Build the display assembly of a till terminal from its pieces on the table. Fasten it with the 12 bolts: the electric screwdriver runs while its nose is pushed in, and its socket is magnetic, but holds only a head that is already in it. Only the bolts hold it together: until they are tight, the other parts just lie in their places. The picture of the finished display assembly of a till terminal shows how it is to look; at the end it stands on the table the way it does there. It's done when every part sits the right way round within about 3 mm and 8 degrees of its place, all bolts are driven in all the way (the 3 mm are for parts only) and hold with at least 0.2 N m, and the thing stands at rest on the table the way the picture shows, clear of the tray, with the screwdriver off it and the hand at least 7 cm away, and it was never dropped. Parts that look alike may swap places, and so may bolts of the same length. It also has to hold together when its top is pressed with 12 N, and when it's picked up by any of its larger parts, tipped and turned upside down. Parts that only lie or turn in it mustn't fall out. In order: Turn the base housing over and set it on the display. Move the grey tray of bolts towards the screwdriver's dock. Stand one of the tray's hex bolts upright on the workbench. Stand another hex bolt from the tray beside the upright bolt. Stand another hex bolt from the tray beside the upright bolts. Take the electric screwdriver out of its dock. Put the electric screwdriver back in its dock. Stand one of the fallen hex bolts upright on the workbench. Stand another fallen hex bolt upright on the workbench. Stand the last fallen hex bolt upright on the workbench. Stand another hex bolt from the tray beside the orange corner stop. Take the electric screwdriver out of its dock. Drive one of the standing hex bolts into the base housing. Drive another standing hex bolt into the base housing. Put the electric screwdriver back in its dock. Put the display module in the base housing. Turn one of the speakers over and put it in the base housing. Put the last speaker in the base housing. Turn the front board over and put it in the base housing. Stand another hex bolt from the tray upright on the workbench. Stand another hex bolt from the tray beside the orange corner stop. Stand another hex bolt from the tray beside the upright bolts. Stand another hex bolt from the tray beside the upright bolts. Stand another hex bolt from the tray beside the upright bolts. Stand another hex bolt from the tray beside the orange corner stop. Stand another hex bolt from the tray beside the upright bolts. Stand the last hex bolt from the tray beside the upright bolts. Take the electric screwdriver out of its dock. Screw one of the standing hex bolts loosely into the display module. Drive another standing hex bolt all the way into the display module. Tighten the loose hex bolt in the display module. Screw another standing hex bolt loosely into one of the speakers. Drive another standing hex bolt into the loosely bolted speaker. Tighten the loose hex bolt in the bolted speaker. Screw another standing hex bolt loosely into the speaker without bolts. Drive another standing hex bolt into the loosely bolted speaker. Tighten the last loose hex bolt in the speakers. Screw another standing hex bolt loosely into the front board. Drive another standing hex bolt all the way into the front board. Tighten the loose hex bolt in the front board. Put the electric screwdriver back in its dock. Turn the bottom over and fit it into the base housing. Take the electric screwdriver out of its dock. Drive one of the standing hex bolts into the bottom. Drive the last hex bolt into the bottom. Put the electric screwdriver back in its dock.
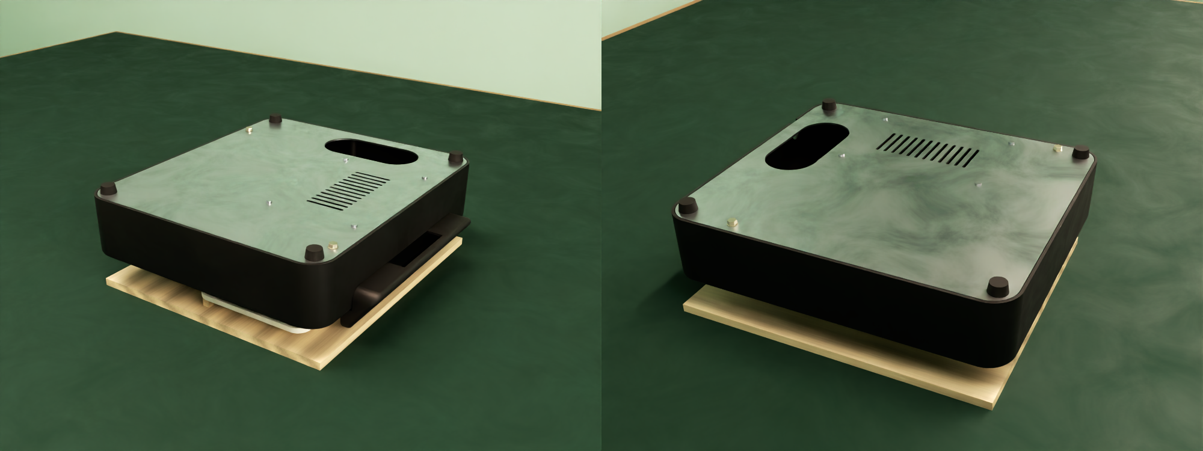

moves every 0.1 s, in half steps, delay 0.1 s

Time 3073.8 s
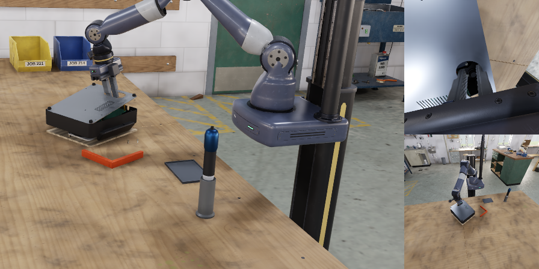C520 R433642722523597505554482582019e491540712

R502510498494500504500
R502514498492500506500
R502518498490500506500
R502518498490500506500
R502518496490500506500
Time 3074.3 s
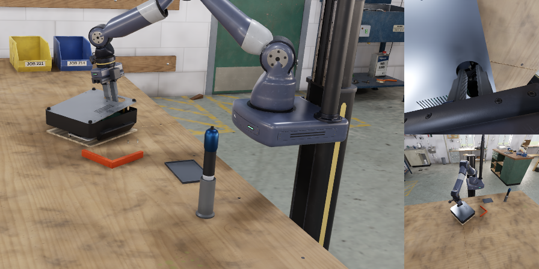C520 R433646721518598498554491583019e491540714

R504518496492500506500
R502514496492500504500
R502510496494500504500
R502508496494500502500
R502506496496500502500
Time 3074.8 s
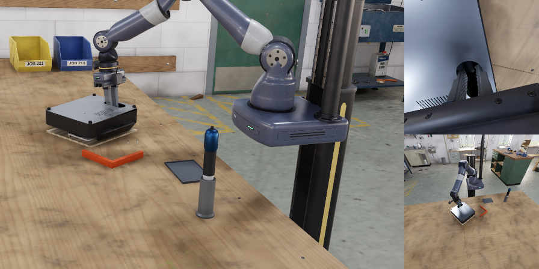C520 R433651721513599491555500584019e491540716

R502504498496500502500
R500502498
R500500498498498502500
R502500496
hold
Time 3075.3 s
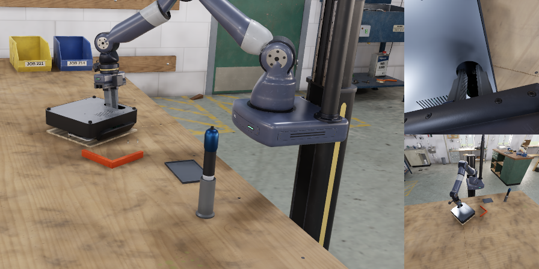C520 R433652721512599488555504584019e491541718

R504498496
R502498498
hold
R500498500
hold
R502498500
hold
R504498500
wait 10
R502498500500500500491
hold
R502498500500500500496
